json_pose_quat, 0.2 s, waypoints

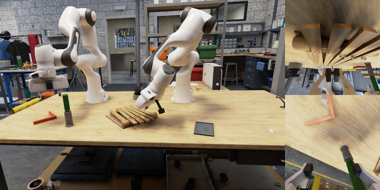R 521 -441 179, 1 0 -100, -56 83 0, 80. L 477 100 91, -33 -46 -82, 82 -57 0, 6. Camera 1460 198 436, -96 -11 -26, -10 99 -4
{"right": {"position": [0.521, -0.441, 0.179], "rotation": [0.003, -0.295, 0.956, -0.001], "gripper": 0.080}, "left": {"position": [0.477, 0.100, 0.091], "rotation": [0.136, 0.847, 0.442, -0.264], "gripper": 0.006}}

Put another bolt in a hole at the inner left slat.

{"right": {"rotation": [0.004, -0.295, 0.956, 0.001]}, "left": {"position": [0.477, 0.100, 0.087], "gripper": 0.000}}
